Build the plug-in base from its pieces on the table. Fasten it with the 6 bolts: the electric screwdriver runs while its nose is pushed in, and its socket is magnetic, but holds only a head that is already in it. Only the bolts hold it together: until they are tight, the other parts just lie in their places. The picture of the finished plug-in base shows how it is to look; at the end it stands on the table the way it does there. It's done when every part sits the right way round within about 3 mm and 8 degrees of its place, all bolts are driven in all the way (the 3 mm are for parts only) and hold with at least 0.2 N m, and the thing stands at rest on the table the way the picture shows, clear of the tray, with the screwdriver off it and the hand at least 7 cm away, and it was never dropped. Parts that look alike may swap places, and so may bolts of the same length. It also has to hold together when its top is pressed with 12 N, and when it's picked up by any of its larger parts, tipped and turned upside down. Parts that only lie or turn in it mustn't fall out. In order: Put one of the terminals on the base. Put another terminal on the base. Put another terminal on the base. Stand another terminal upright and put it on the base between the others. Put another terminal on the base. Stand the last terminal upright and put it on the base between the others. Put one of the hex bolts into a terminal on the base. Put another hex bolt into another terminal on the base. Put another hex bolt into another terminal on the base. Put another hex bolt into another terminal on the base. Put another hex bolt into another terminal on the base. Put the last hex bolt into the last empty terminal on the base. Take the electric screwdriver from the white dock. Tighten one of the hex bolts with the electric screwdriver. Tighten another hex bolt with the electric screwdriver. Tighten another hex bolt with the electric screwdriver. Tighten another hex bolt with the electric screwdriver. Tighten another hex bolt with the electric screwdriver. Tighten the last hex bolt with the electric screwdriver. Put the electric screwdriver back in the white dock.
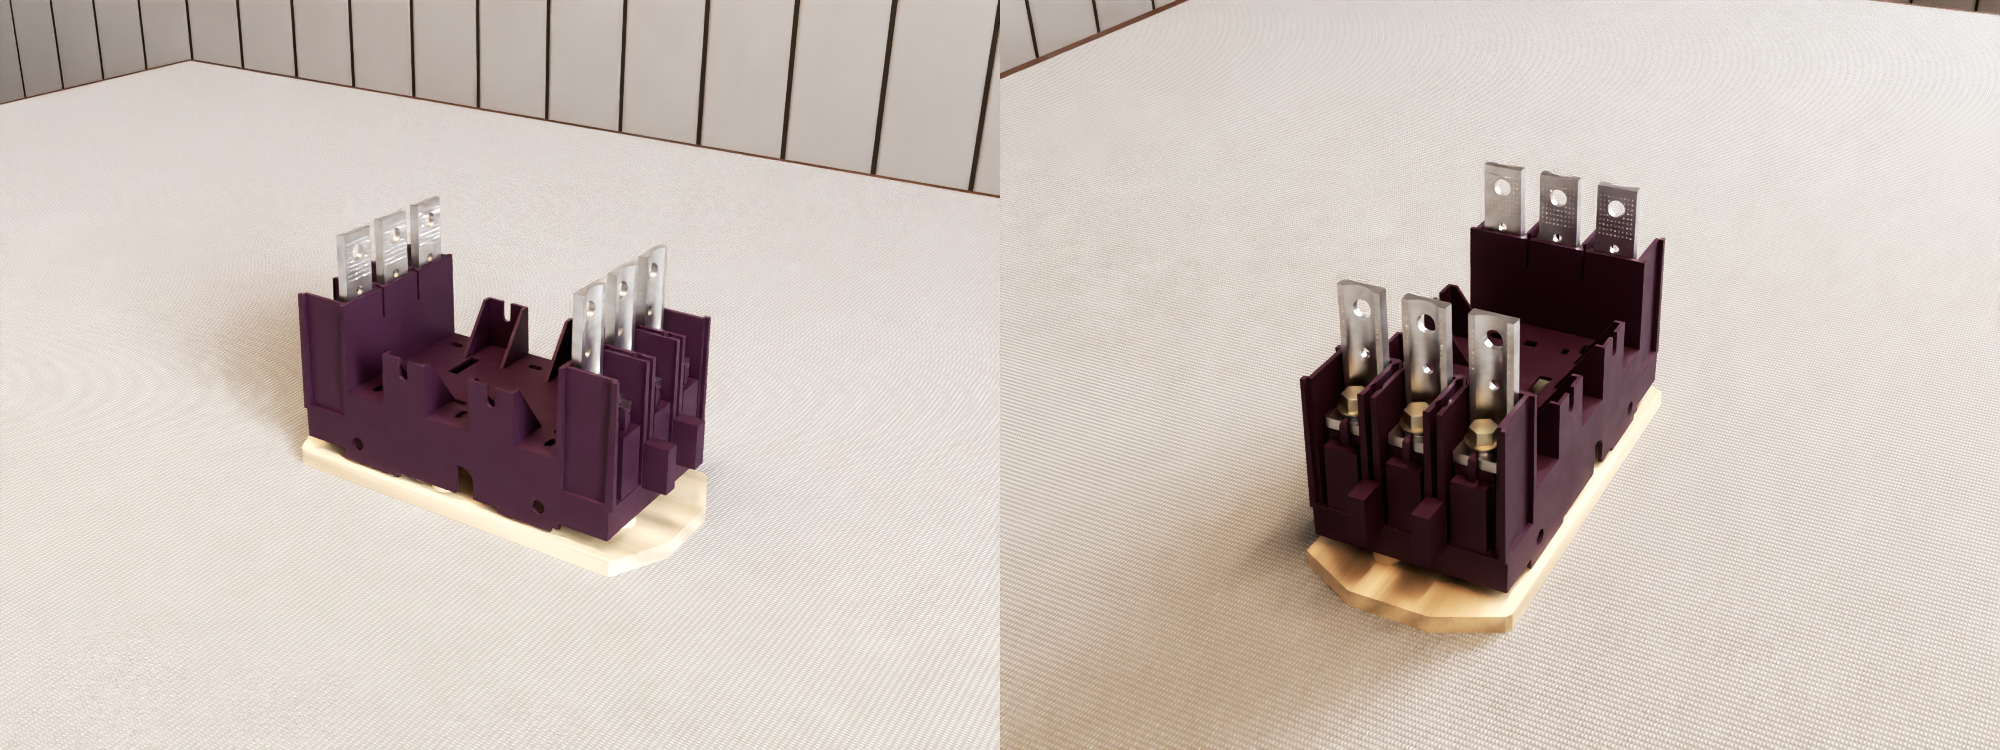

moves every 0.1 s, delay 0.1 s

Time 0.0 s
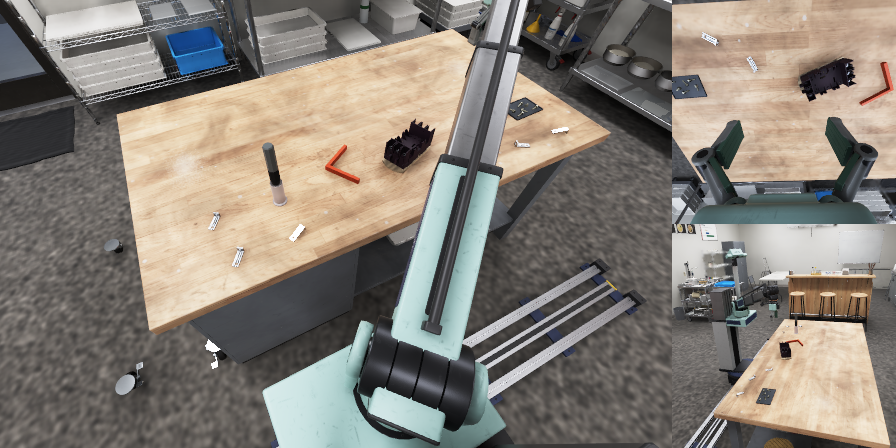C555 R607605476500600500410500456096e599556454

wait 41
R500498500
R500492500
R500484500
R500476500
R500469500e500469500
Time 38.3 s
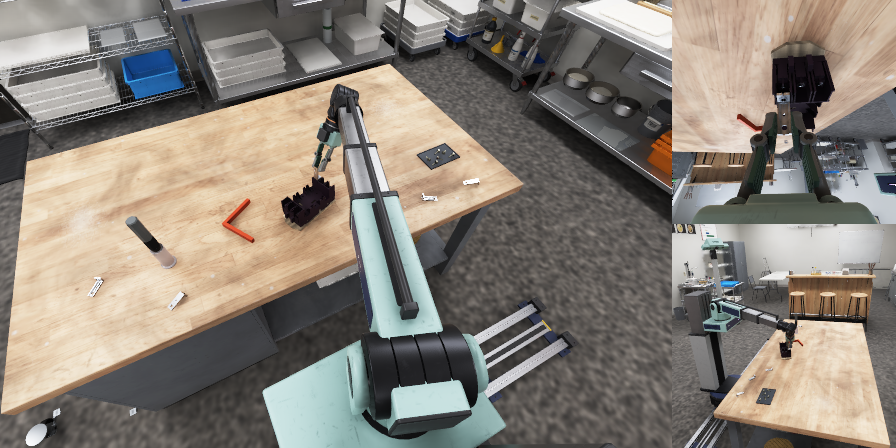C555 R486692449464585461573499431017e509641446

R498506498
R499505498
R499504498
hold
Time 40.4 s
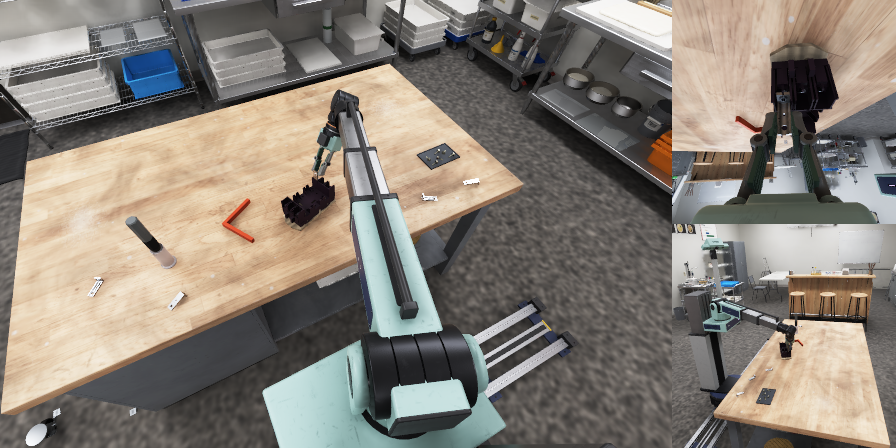C555 R486696448463584460573499431017e510645446

R500505500
R500505500
R500505500500500499500
R500505500
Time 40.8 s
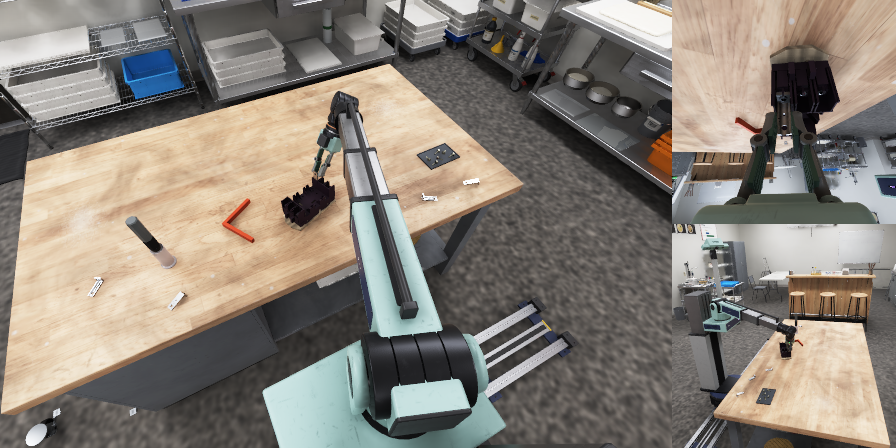C555 R486697448463584460573499431017e510646446

R500506500
R500500500500500500500
hold
hold
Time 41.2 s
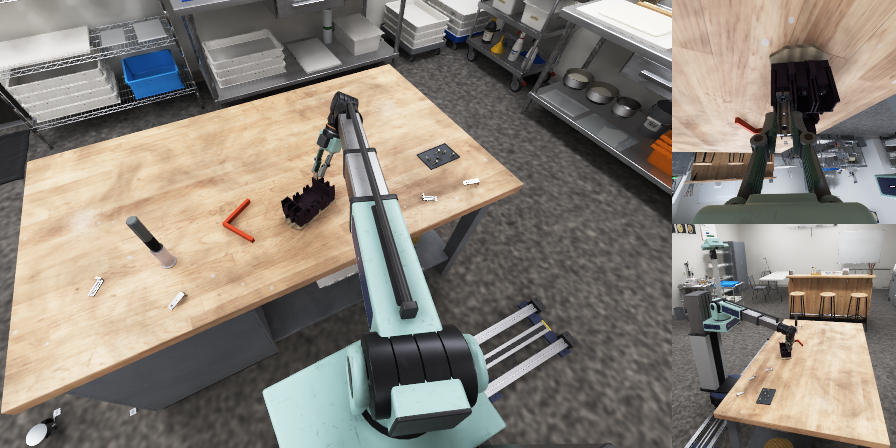C555 R485697448463583459573499431017e509647447

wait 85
R500500500500500500514
R500500500500500500511
hold
hold
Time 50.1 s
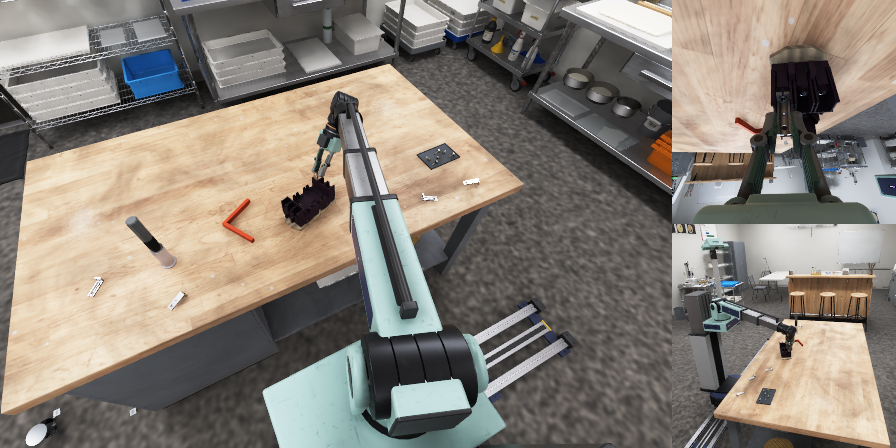C555 R486697448463584460573499431028e509646446

hold
R500499500
R500496500
R500491500
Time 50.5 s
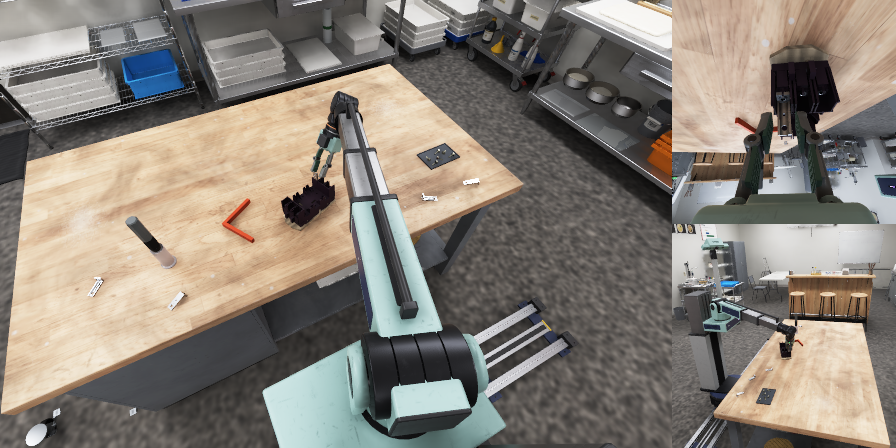C555 R486697448463584460573499431028e509646446

R500484500
R499479498501500499500
R496475495502500498500
R489478488504500496500
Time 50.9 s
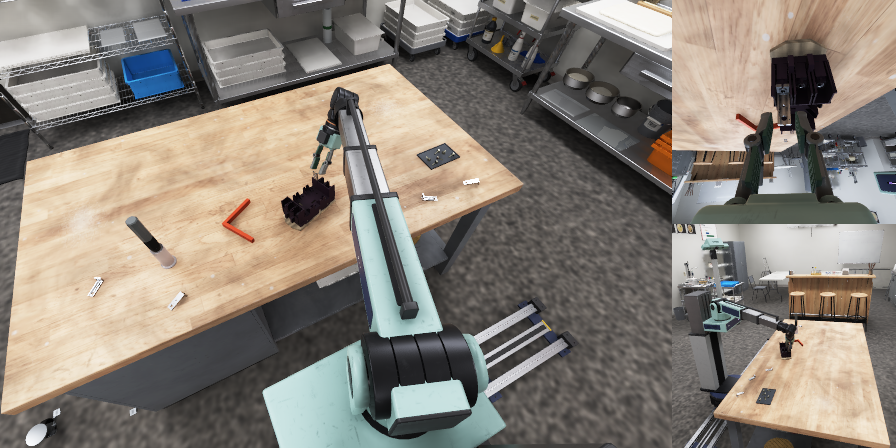C555 R486693448463584460573499431028e509642446

R480484480506499494500
R471493470510499491500
R463501461513498488500
R458508454515498486500
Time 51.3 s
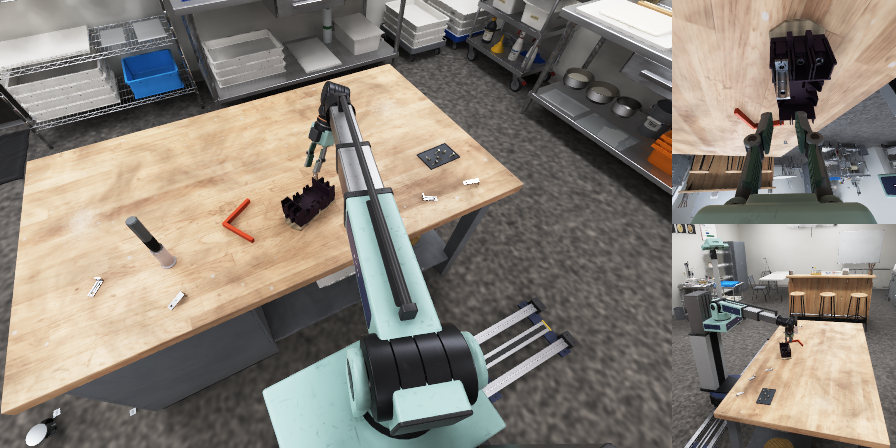C555 R480686442469589466573499432028e501634437

R454512452516498486500
R453513452516499486500
R453512452516499486500
R453512452516499486500
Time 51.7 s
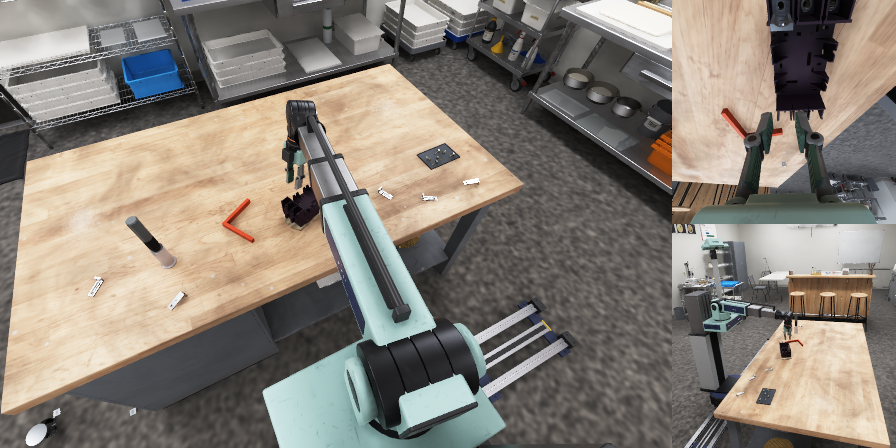C555 R465690426485597482574499433028e481633412

R452512451516498486506
R452513451516498486500
R452512451516498486500
R453512451517498486500
